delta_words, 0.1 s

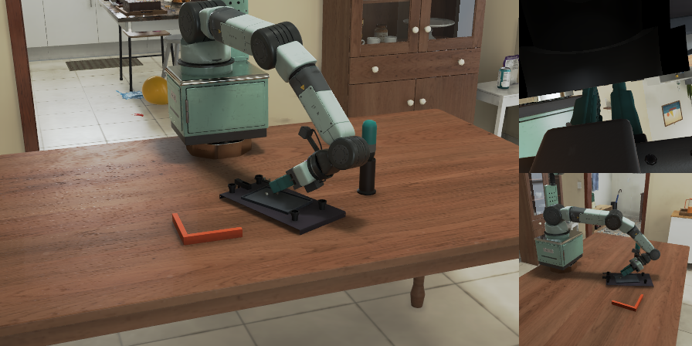R 40 642 1631, -70 53 48, -56 0 -83, 15. Camera 685, 0 35 94, 100 1 0

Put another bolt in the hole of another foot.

R down 3
